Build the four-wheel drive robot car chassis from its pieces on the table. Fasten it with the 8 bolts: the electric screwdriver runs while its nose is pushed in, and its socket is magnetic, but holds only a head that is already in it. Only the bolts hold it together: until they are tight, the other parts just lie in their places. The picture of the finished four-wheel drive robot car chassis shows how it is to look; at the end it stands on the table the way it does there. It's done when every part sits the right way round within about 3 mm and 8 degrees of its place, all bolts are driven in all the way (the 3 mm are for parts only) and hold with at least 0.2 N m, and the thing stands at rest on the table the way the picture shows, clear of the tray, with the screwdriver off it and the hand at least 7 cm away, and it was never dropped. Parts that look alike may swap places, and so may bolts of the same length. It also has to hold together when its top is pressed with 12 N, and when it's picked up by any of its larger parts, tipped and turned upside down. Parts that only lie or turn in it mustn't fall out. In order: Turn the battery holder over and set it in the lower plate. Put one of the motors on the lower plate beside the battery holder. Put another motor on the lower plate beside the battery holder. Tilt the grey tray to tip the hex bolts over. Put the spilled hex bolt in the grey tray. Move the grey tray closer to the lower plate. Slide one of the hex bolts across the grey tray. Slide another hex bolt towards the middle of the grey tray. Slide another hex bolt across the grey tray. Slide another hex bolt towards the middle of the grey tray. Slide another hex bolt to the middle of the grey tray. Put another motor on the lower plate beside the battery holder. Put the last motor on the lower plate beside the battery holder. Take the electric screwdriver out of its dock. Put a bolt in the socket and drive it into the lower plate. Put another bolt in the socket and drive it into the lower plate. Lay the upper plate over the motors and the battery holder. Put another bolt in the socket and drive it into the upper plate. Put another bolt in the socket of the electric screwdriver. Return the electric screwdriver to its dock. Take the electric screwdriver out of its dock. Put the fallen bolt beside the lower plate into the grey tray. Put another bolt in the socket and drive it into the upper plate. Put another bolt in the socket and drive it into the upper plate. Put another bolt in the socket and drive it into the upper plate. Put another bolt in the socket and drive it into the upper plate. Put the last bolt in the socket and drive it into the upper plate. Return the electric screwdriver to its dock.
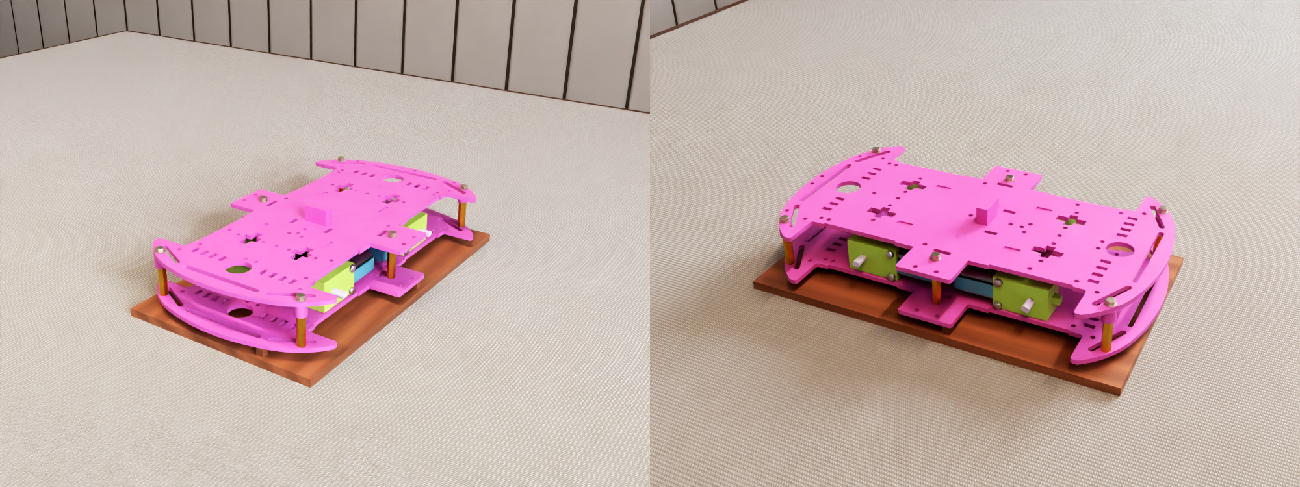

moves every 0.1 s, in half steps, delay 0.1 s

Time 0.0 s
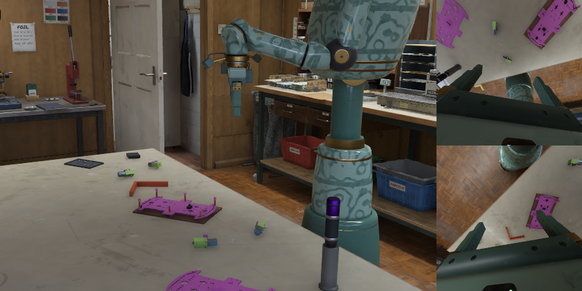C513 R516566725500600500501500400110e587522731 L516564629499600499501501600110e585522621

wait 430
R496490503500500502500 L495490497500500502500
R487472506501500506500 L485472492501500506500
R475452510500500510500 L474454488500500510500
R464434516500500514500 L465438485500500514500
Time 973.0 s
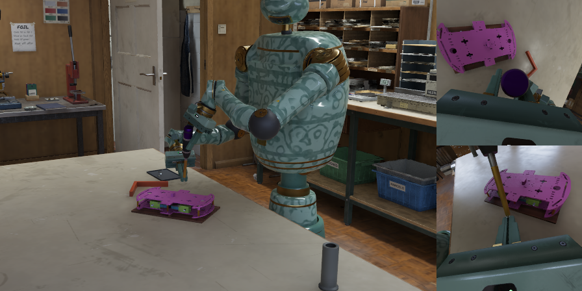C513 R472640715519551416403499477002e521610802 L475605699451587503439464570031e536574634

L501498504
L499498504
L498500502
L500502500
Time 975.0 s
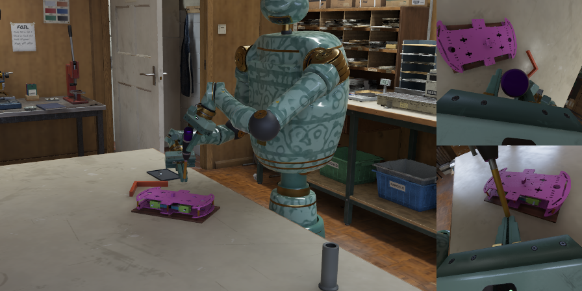C513 R472640716519552417403499477003e521610802 L474607699452587503439464570031e536575635

R502494498498500500514
R502494498496500501510 L502500502
L502496500
R502500500 L501490496
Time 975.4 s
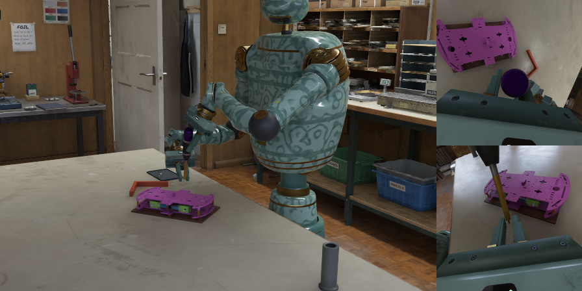C513 R472640715519550416403498477013e522610802 L474607699452587503439464570031e536575635

L502490498
L500492500
hold
hold
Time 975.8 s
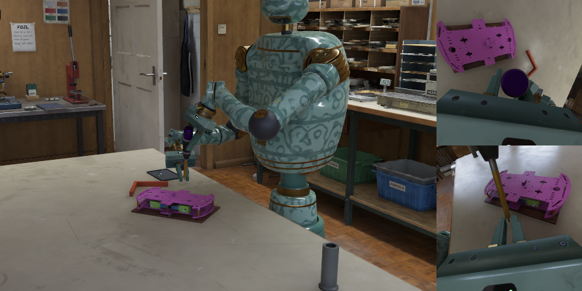C513 R472640715519550416403498477013e522610801 L474606699452587503439464570031e536574635

L502498500
hold
hold
hold
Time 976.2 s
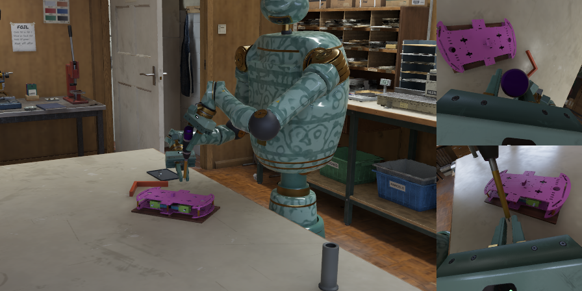C513 R472640715519550416403498477013e522610801 L475606699452587503439464570031e536574635

hold
hold
hold
hold
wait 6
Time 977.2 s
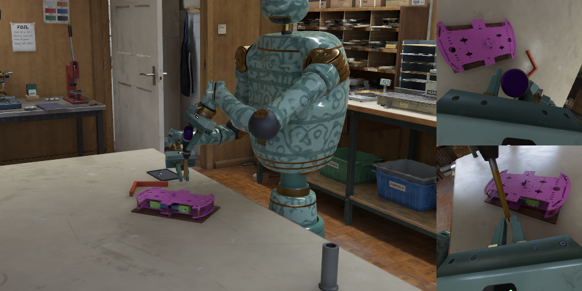C513 R472640715519550416403498477013e522610802 L475606699452587503439464570031e536574635

hold
hold
hold
hold
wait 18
